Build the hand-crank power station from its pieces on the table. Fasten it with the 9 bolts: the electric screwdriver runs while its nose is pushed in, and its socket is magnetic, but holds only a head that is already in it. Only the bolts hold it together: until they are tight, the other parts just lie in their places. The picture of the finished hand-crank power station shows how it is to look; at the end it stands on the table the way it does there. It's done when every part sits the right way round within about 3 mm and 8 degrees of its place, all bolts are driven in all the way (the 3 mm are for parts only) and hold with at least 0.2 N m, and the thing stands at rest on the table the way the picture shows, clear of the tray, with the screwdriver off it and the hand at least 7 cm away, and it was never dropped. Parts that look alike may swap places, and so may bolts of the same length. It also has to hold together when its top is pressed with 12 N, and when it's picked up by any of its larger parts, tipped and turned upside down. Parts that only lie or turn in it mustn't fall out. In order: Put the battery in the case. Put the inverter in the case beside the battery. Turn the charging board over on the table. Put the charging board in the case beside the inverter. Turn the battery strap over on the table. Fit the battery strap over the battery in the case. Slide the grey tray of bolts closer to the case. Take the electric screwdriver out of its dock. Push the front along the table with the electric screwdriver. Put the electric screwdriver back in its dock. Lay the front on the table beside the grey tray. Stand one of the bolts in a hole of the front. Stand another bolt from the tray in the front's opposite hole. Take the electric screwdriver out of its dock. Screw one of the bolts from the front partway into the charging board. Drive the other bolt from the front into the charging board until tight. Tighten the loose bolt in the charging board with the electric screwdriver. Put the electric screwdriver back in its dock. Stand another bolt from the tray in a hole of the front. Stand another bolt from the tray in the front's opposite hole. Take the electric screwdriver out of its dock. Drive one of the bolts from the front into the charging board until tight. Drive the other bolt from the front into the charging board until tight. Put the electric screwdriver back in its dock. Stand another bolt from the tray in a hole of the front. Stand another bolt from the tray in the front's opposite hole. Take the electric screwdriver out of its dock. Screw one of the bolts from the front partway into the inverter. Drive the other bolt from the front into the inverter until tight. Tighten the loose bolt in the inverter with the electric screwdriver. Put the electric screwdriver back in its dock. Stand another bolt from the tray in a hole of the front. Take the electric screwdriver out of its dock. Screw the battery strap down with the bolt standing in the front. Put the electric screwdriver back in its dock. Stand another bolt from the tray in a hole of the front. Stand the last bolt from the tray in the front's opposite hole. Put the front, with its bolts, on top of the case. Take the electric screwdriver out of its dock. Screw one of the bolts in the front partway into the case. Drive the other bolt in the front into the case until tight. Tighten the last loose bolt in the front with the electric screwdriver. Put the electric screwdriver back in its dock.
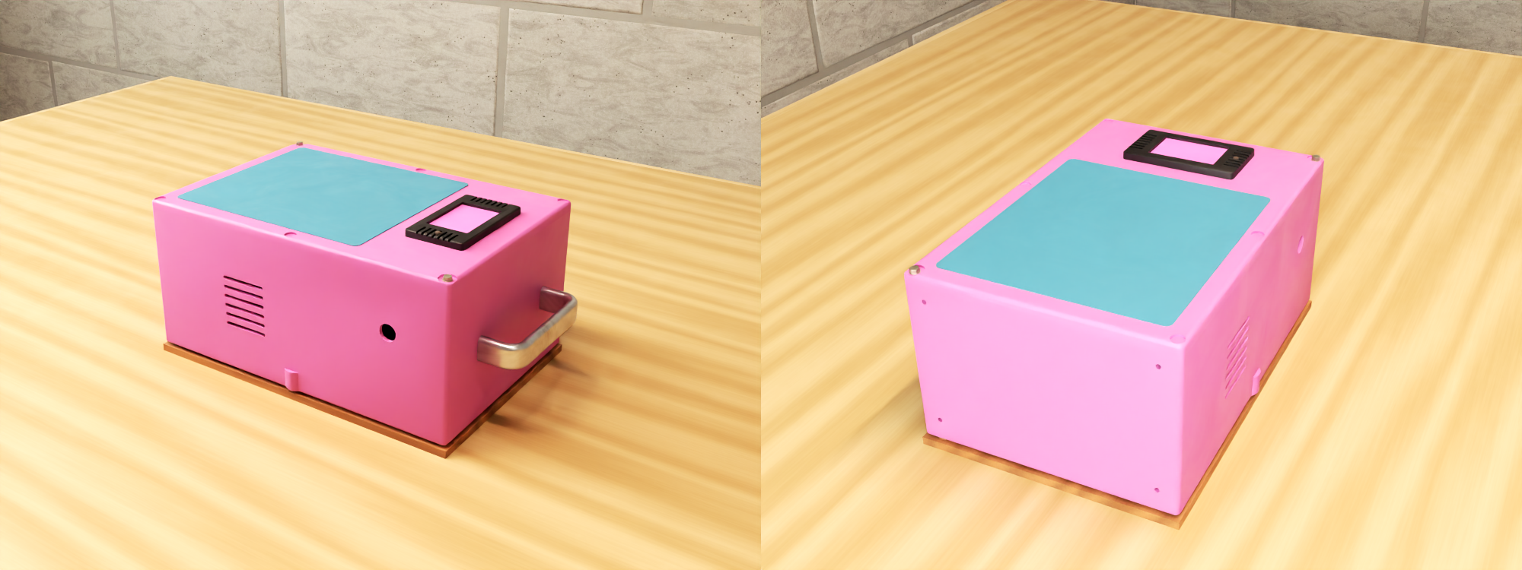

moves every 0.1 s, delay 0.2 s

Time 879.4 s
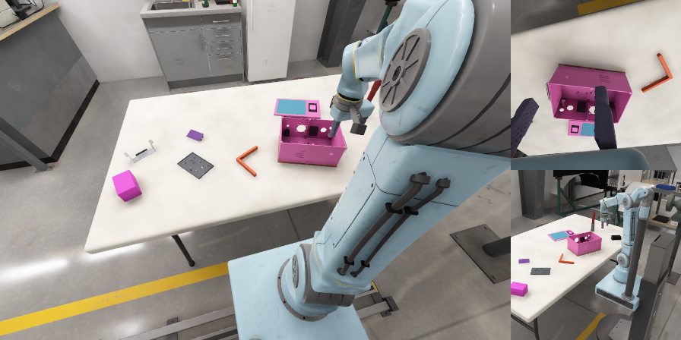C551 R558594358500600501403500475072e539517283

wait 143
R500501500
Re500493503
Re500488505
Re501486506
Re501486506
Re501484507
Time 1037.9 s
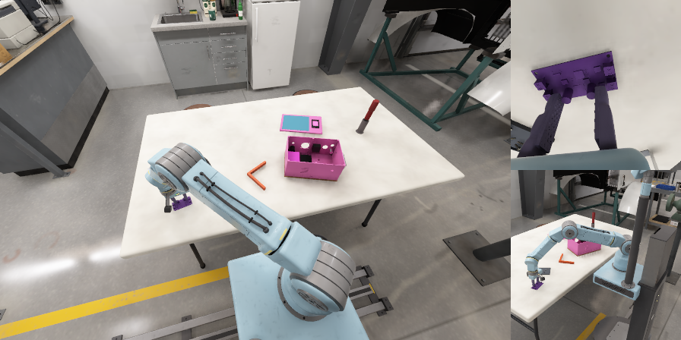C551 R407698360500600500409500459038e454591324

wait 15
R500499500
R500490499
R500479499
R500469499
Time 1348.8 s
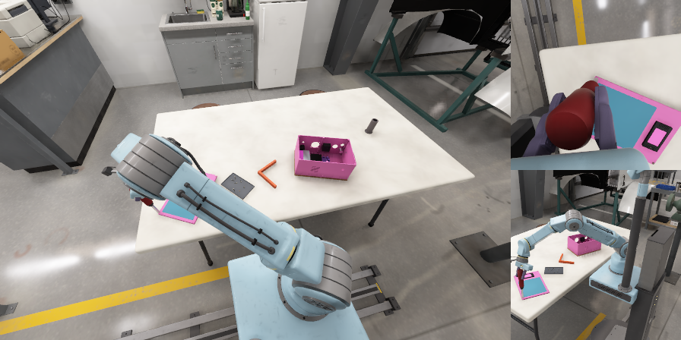C551 R385657348459590490469496595034e455567304

R503501500499500501500
R504501502499500502500
R506502503498500503500
R507503504498500504500
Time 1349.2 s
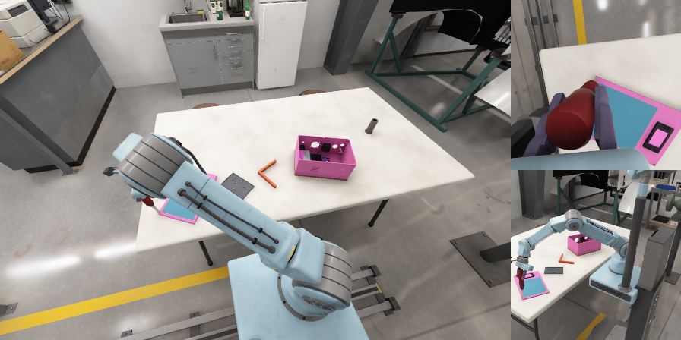C551 R386658348457590490469496595034e456567305

R508504505497500505500
R508504505497500505500
R508504505498500504500
R507504504499500503500
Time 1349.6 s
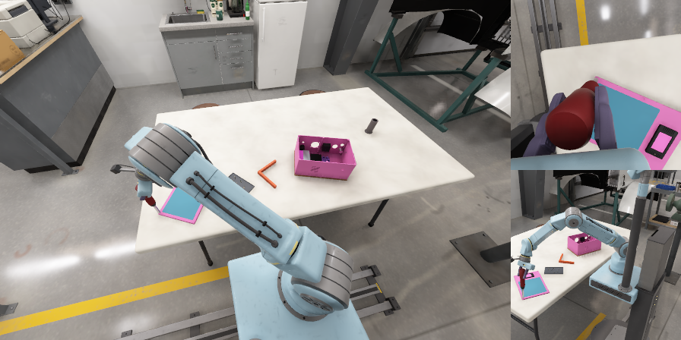C551 R390658351450585485469498595034e460565311

hold
R502504501
hold
R500503500
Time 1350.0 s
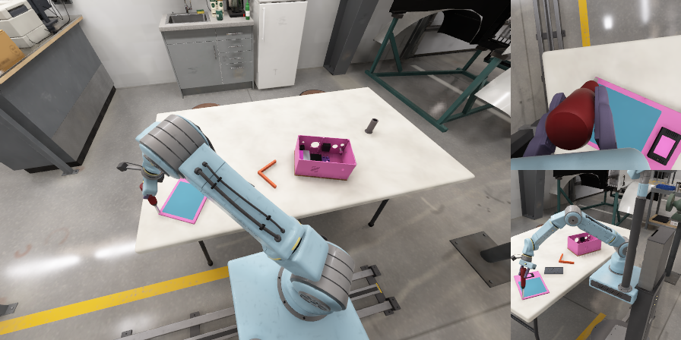C551 R391659351447583484469498595034e462564314

R498503499501500497500
R496503498502500495500
R493503496504500494500
R494502496503500495500
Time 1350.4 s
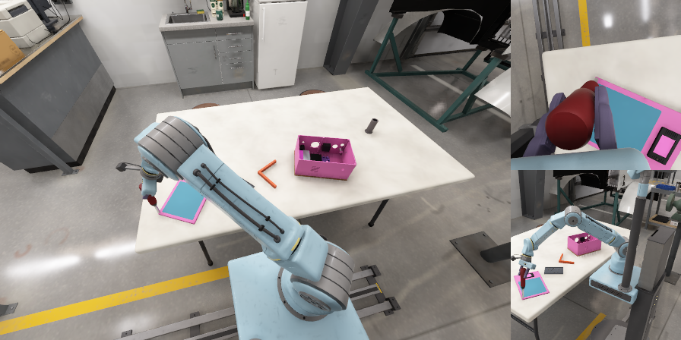C551 R390658351449585485469498595034e460565312

hold
R500502499501500498500
hold
R500503500
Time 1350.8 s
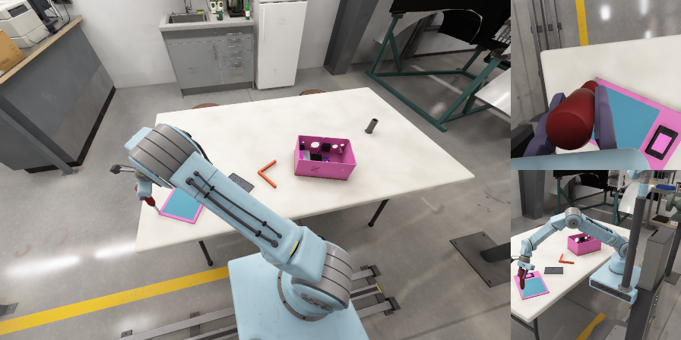C551 R388658350452587487469497595034e458565309

R500503500
R495501497502500496500
R491500494504500493500
R492499495503500494500
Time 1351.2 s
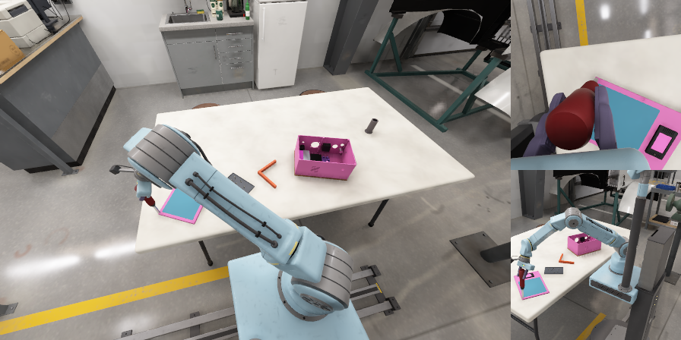C551 R387658349455589489469496595034e457566308

R497497498
R501495500
R501494499
R500494499
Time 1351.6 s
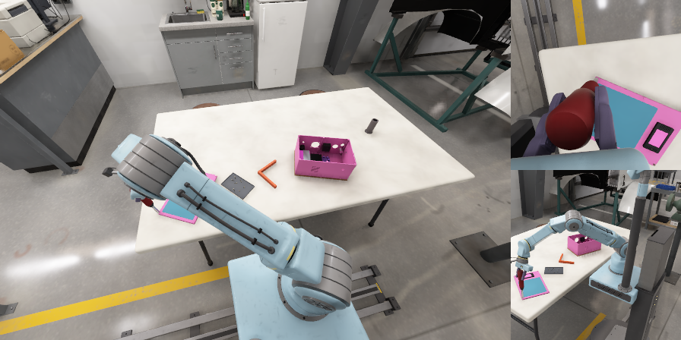C551 R386657348458590490469496595034e455567304

R500494499
R500494499
R500493499
R500491500
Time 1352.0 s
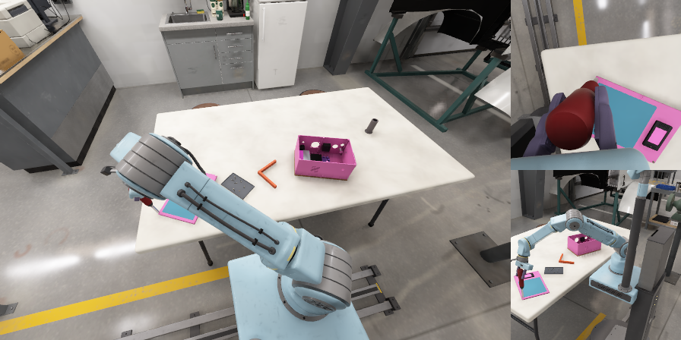C551 R386655348459590490469496595034e456566303

R500490500
R503490501
R505492502
R505495502
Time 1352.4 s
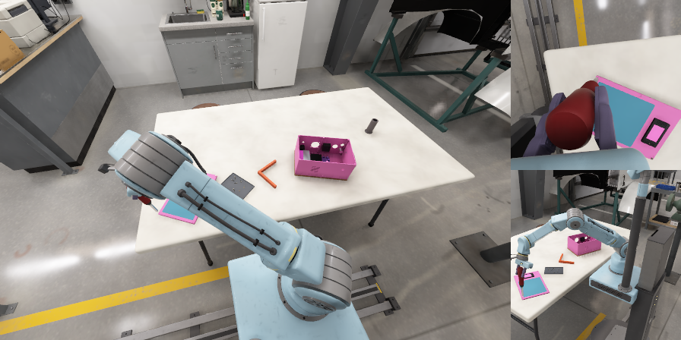C551 R386651348458590490469496595034e457564303

hold
hold
hold
hold
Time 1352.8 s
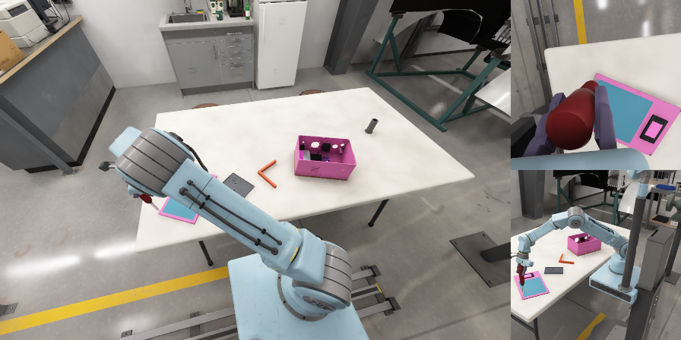C551 R387651348458590490469496595034e457563303

hold
hold
hold
hold
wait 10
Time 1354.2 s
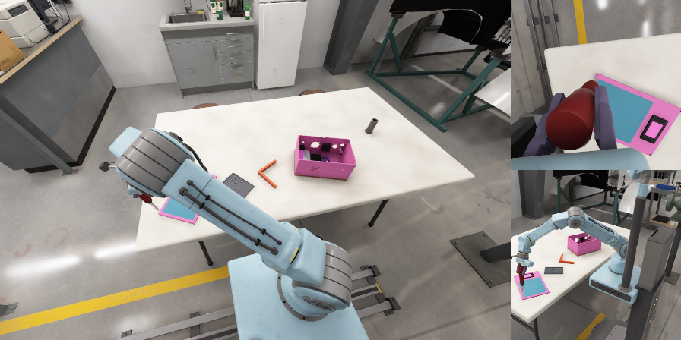C551 R387651348459590490469496595034e457563303

hold
hold
hold
hold
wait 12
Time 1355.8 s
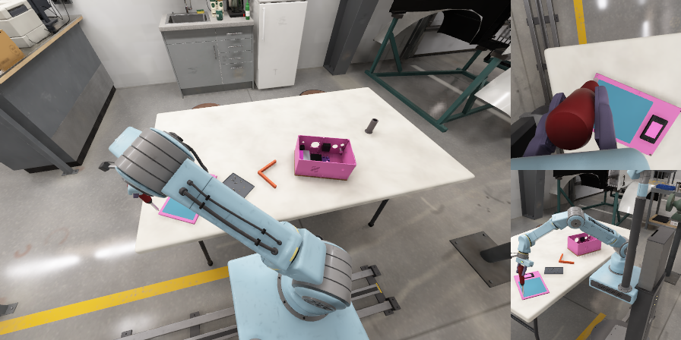C551 R387651348459590490469496595034e457563303

hold
hold
hold
hold
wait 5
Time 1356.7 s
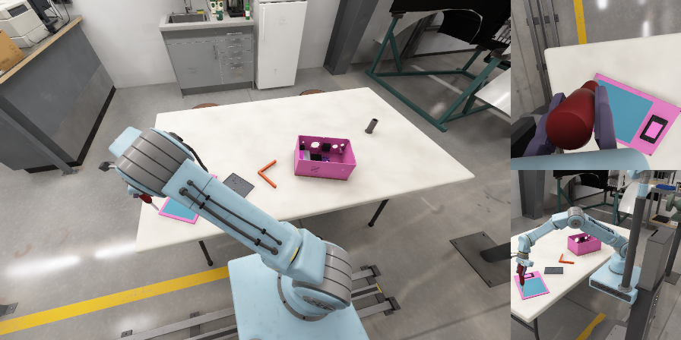C551 R387651348459590490469496595034e457563303

hold
R500496500
R500486499
R500474499
R501461500
R504454502500501499500e510482489
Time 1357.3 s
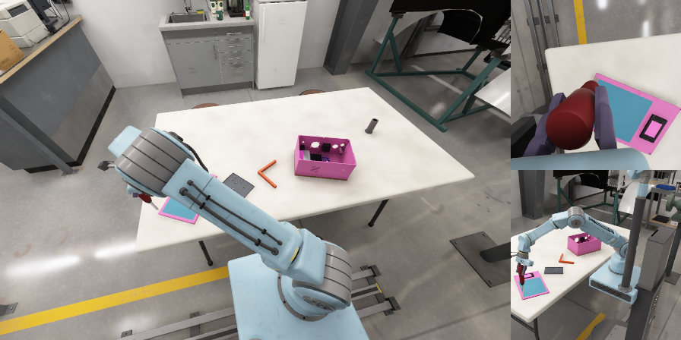C551 R387645348459590490469496595034e459560302

R512450505500503499500
R521454508499506498500
R534464513499509497500
R543476517499511496500
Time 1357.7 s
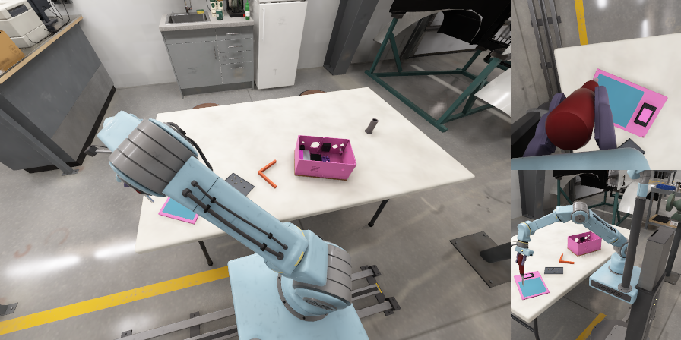C551 R392625350460591492473497596034e465551298

R548486520499512496500
R550494522499513496500
R551499522499513496500
R551501522499513496500
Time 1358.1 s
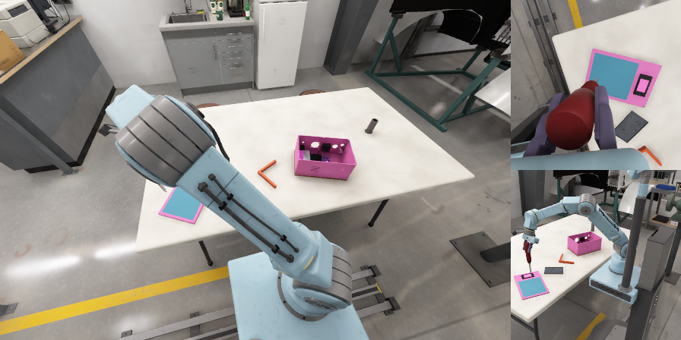C551 R409619357463593496488499599034e474542297

R552501521499514496500
R552500521499514496500
R551499521499513497500
R551499523500514497500
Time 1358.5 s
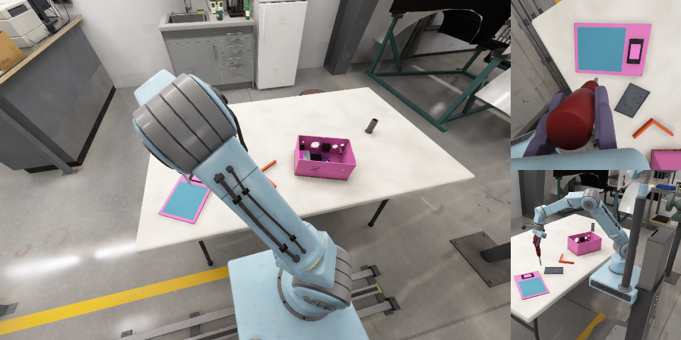C551 R431619366468595502508500600034e481537298

R551499522500514497500e510496504
R551499521500514497500
R550499521500513498500
R551498522501514498500
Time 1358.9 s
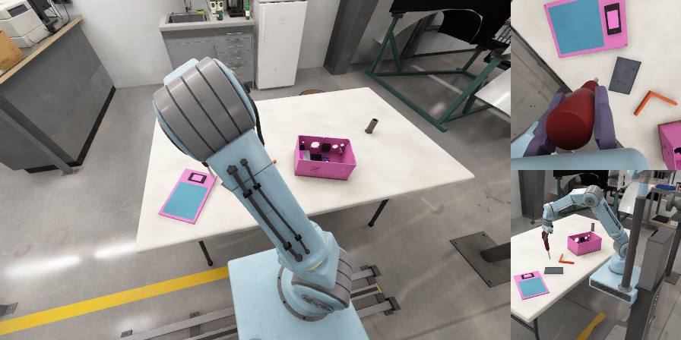C551 R456619376474596508531500595034e486535300

R551497521501514498500
R550498519501514498500
R550499519501513498500
R550500518501513499500
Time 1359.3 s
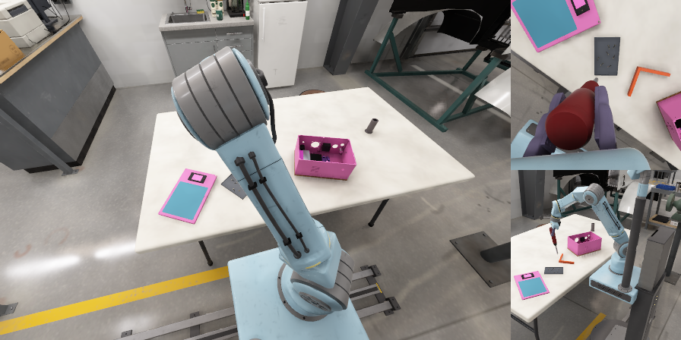C551 R478618385479597515550498587034e491533304

R551500518501514499500
R551499519501514499500
R550500520502514499500
R550500521502514499500
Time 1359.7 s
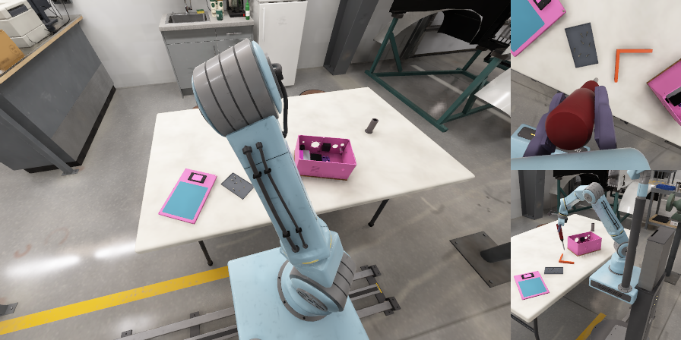C551 R498619392483597519564496577034e496534311

R551500521502514500500
R552499521502513500500
R552498521502513500500
R551497520503514500500
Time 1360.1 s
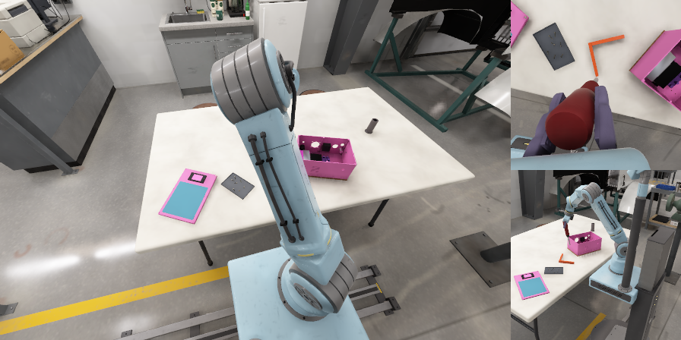C551 R522619402489596526580493559034e501537320

R550498520503514500500
R550499520503513500500
R549499520503513501500
R550498519503513501500
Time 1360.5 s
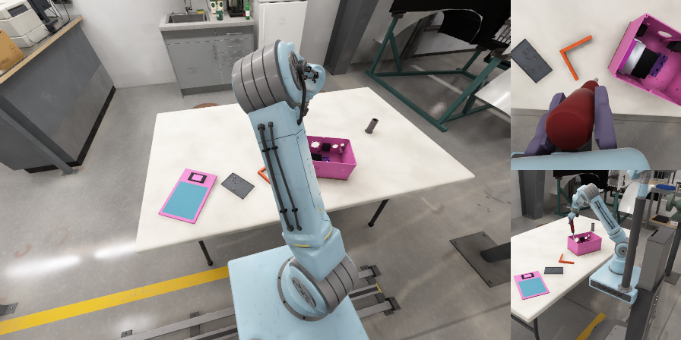C551 R542618410494595531589491544034e508541330

R551498519504513501500
R550499520504513501500
R550499520504514502500e523519525
R550499521504513502500
